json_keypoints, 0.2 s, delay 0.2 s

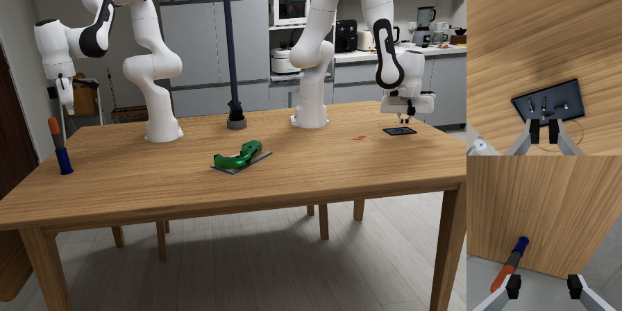R 430 -607 261, 1 2 -100, 94 33 1, 56. L 299 694 58, 0 0 -100, -34 -94 0, 11. Camera 1608 -130 519, -92 6 -38, 9 99 -7
{"right": {"points": [429.1, -609.4, 380.5, 393.9, -619.9, 260.1, 465.6, -594.4, 261.0]}, "left": {"points": [299.1, 694.7, 177.7, 293.9, 679.6, 57.7, 304.4, 708.6, 57.6]}}

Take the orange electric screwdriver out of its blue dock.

{"right": {"points": [383.2, -684.2, 392.3, 347.5, -694.2, 272.0, 420.6, -673.3, 272.6]}, "left": {"points": [299.3, 694.5, 177.7, 294.1, 679.5, 57.8, 304.6, 708.5, 57.6]}}
